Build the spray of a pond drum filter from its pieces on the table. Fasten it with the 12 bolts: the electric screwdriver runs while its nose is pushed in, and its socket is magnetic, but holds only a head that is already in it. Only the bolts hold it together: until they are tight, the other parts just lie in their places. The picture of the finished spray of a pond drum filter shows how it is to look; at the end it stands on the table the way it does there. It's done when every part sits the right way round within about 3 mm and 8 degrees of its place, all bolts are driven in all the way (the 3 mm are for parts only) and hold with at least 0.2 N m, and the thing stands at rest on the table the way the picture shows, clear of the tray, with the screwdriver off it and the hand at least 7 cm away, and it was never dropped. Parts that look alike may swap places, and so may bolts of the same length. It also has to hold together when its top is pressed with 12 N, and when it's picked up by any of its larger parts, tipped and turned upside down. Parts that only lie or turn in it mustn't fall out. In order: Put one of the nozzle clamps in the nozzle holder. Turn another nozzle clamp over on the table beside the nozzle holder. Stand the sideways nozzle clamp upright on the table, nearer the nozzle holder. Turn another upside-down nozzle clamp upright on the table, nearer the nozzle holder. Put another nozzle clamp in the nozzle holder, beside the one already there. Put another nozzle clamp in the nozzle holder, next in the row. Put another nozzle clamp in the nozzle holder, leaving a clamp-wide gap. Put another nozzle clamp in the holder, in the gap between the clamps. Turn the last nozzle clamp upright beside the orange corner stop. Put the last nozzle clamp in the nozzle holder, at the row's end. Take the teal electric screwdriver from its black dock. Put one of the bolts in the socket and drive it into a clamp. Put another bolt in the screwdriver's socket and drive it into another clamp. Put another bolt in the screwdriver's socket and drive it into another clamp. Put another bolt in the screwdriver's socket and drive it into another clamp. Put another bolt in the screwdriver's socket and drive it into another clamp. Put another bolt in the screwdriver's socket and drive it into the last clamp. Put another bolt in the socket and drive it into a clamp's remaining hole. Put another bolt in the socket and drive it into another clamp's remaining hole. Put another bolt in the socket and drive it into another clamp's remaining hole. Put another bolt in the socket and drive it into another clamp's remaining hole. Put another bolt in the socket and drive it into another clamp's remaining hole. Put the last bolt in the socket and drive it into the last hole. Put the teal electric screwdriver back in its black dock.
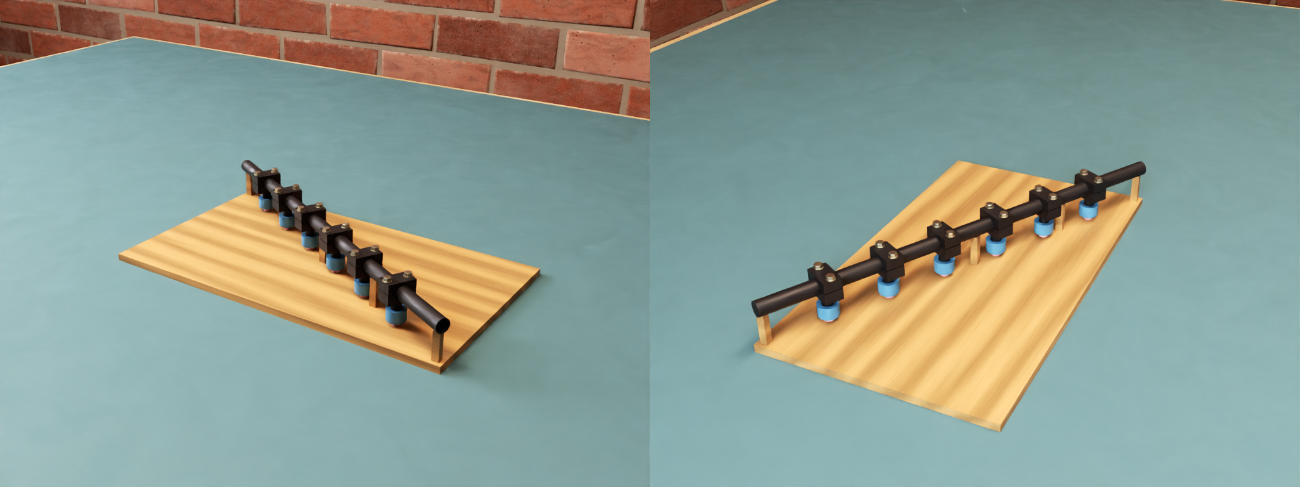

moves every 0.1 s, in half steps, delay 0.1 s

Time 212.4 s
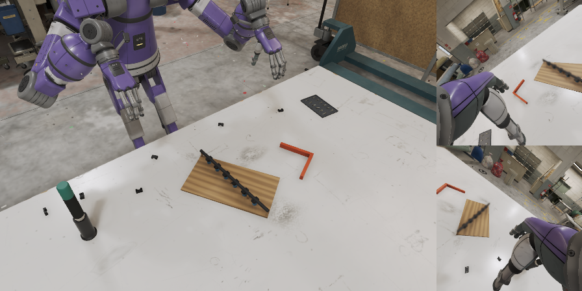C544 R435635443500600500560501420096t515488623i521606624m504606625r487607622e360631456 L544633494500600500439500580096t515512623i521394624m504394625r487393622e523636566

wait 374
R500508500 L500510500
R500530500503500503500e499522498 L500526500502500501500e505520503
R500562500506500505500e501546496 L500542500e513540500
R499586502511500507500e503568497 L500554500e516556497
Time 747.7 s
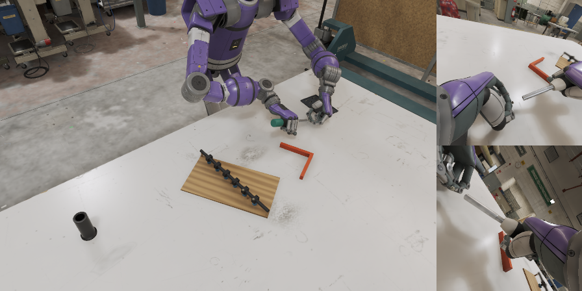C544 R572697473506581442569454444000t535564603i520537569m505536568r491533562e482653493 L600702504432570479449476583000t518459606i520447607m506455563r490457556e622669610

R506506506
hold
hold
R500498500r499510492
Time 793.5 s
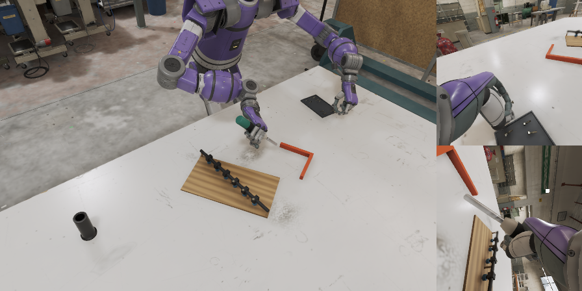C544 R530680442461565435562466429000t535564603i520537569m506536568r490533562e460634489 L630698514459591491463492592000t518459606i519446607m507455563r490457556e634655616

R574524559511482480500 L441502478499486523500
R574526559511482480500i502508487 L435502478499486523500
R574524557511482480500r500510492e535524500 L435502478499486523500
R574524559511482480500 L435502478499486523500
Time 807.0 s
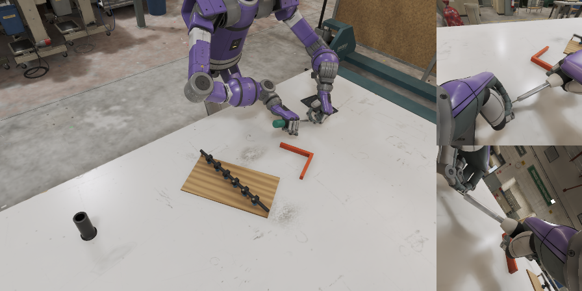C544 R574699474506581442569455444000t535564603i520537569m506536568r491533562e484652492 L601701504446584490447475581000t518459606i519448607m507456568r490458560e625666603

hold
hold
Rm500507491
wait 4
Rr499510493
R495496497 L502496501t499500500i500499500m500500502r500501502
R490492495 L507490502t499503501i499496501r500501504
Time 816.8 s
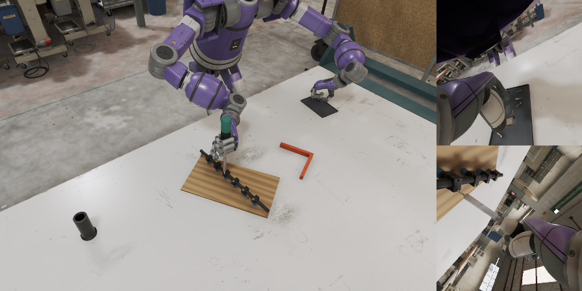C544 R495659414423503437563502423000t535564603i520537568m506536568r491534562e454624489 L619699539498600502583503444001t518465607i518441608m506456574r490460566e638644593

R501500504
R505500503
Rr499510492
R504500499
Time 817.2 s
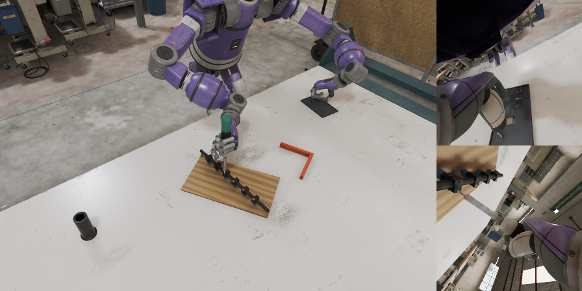C544 R496659415423503437563503423000t535564603i520537569m506536568r491534562e455624489 L619699539498600502583503444001t518465607i518441608m506456574r490460566e638644593

R503496495
R500496494
R497498497i501509489
R496498499
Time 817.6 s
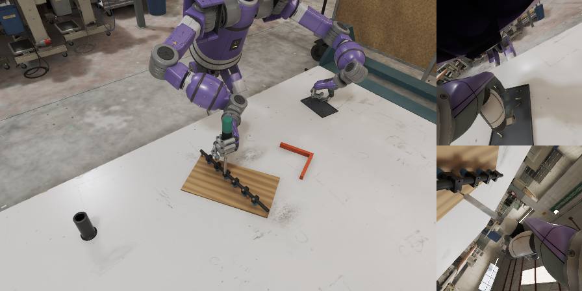C544 R496659414423502437563503423000t535564603i520537568m506536568r491534562e455624489 L619699539498600502583503444001t518465607i518441608m506456574r490460566e638644593

R498500501
R501502504
Rm499507490
hold
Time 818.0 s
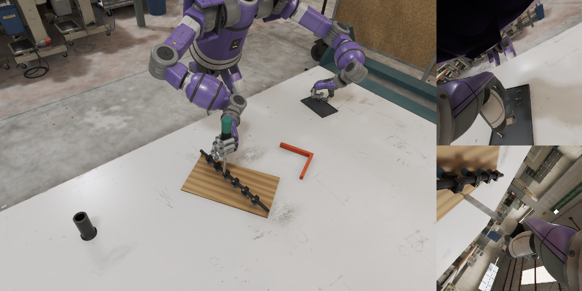C544 R496659415423502437563503423000t535564603i520537569m506536568r491534562e455625489 L619699539498600502583503444001t518465607i518441608m506456574r490460566e638644593

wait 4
Rm500507490
hold
Ri502509488r498510492
hold
Rm501507491
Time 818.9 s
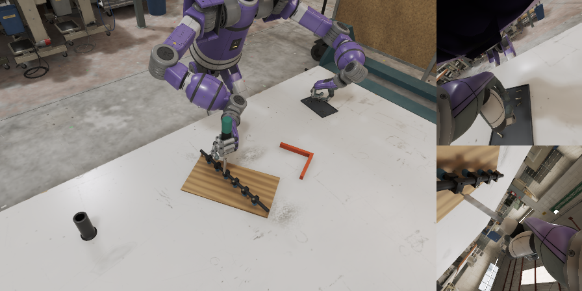C544 R496659415423502437563503423000t535564603i520537569m505536568r491534562e455625489 L619699539498600502583503444001t518465607i518441608m506456574r490460566e638644593

Rr499510492
R501500502
R501502504
R501504504
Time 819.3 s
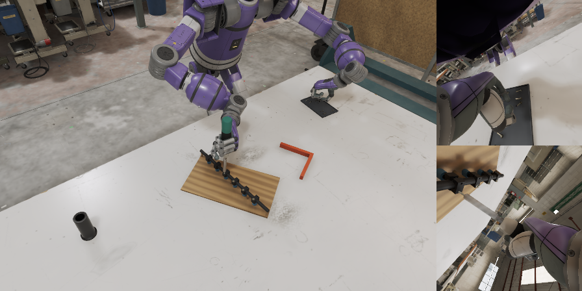C544 R496659415423502437563503423000t535564603i520537569m506536568r490534562e455625489 L619699539498600502583503444001t518465607i518441608m506456574r490460566e638644593

R499504502
R498504501i501509488
hold
R500502500
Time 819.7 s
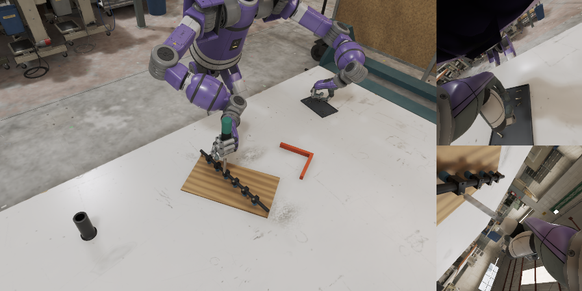C544 R495660415423502437563503423000t535564603i520537569m506536568r490534562e455625489 L619699539498600502583503444001t518465607i518441608m506456574r490460566e638644593

R498500501m500507490r500510492
R499500502
hold
R497500503
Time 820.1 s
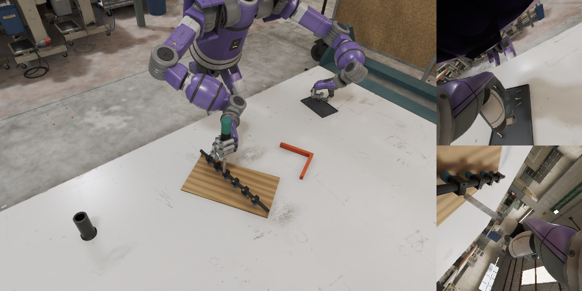C544 R495661415423502437563503423000t535564603i520537569m506536568r491534562e455625489 L619699539498600502583503444001t518465607i518441608m506456574r490460566e638644593

hold
Rm499507491r499510492
hold
hold
hold
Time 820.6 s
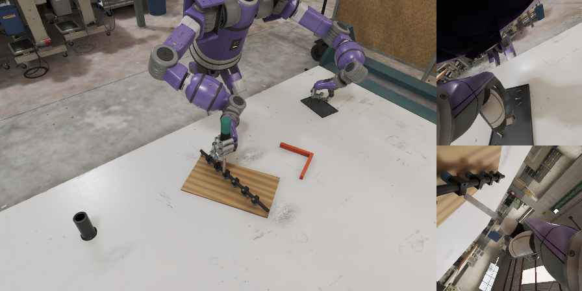C544 R495661416422503437563502422000t535564603i520537569m505536568r490533562e455625489 L619699539498600502583503444001t518465607i518441608m506456574r490460566e638644593

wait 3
Rm500507490
hold
Rr498510492
hold
hold
R498500501
R499504498m501507490
R499506496
R498510499
R498510499r500510492
R498510499
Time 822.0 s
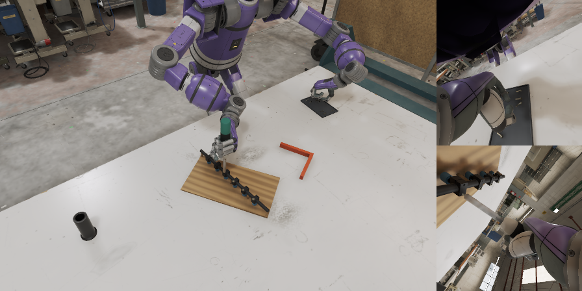C544 R495661415422503437563502422000t535564603i520537568m506536568r490533562e455626489 L619699539498600502583503444001t518465607i518441608m506456574r490460566e638644593

hold
hold
Rm500507491
hold
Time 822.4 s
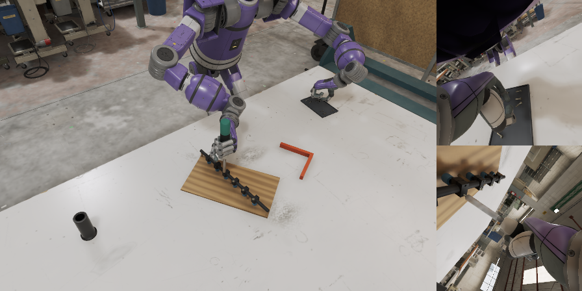C544 R495662415423504437563502423000t535564603i520537568m506536568r491534562e455626489 L619699540498600502583503444001t518465607i518441608m506456574r490460566e638644593

hold
R498508501
hold
hold
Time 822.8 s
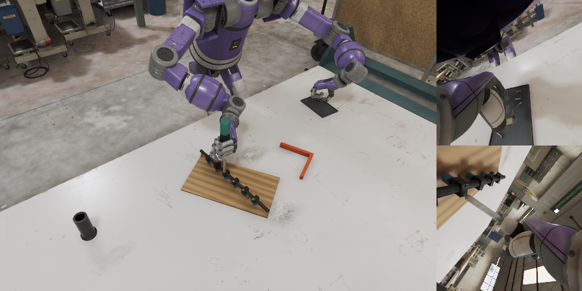C544 R495662415423504437563502423000t535564603i520537569m506536568r491534562e455626489 L619699539498600502583503444001t518465607i518441608m506456574r490460566e638644593

hold
hold
hold
hold
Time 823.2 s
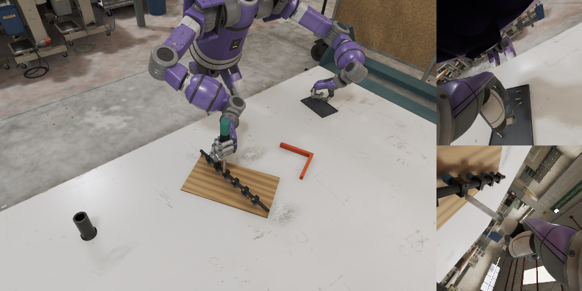C544 R495662415423504437563502423000t535564603i520537569m506536568r491534562e455626489 L619699539498600502583503444001t518465607i518441608m506456574r490460566e638644593

hold
R498508501m499507490
hold
hold
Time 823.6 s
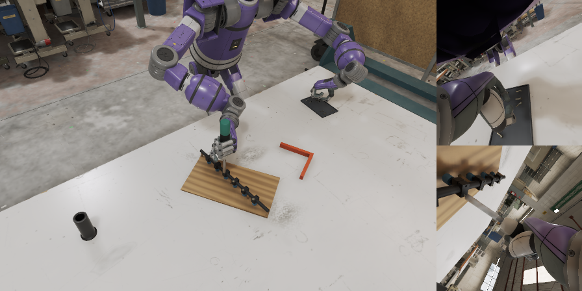C544 R495662415423504437563502423000t535564603i520537569m505536568r491534562e455626489 L619699539498600502583503444001t518465607i518441608m506456574r490460566e638644593

Rr499510493
R498508501
Rm500507491e506498498
hold
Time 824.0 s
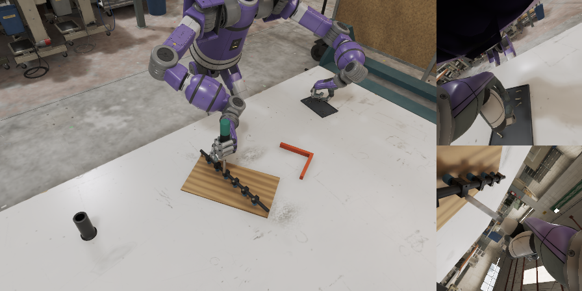C544 R495662415423504437563502423000t535564603i520537569m505536568r491534562e455626489 L619699539498600502583503444001t518465607i518441608m506456574r490460566e638644593

Rr499510492
Rm501507490
R500508500
hold
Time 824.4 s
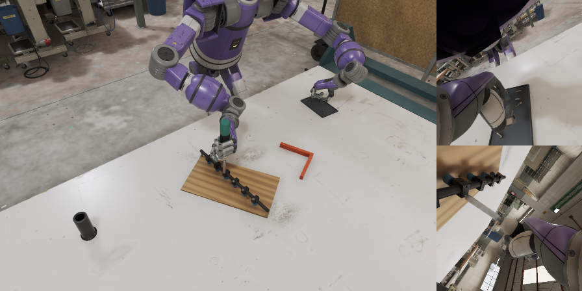C544 R495662415423504437563502423000t535564603i520537569m505536568r491534562e455625489 L619699540498600502583503444001t518465607i518441608m506456574r490460566e638644593

hold
hold
hold
hold
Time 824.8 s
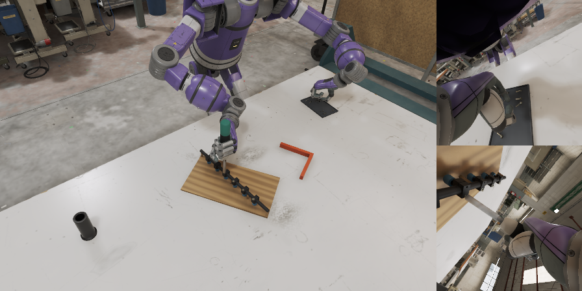C544 R495662415423504437563502423000t535564603i520537569m506536568r491534562e455625489 L619699539498600502583503444001t518465607i518441608m506456574r490460566e638644593

hold
R498508501
Rm500507490
hold
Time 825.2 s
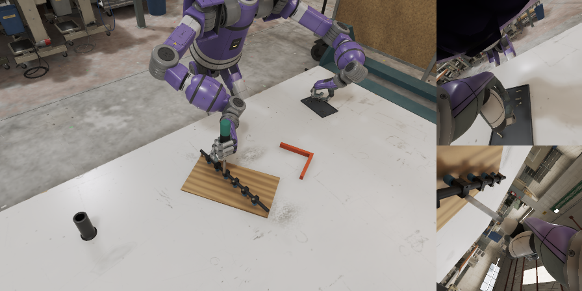C544 R495662415423504437563502423000t535564603i520537569m506536568r491534562e455625489 L619699539498600501583503444001t518465607i518441608m506456574r490460566e638644593

hold
hold
hold
R498508501
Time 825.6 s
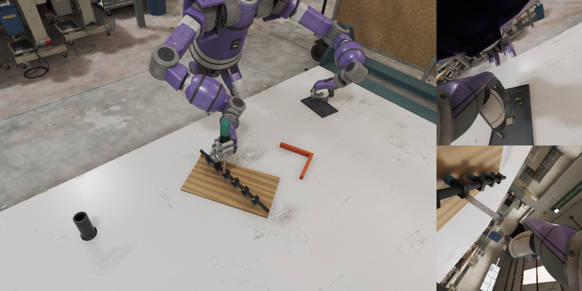C544 R495663415423504437563502423000t535564603i520537569m506536568r491534562e455625489 L619699539498600502583503444001t518465607i518441608m506456574r490460566e638644593

hold
Rr499510491
hold
hold
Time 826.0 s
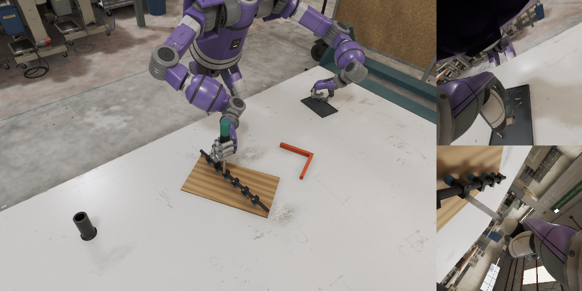C544 R495663415423504437563502423000t535564603i520537569m506536568r491534562e455625489 L619699539498600502583503444001t518465607i518441608m506456574r490460566e638644593

hold
hold
Rr499510492
hold
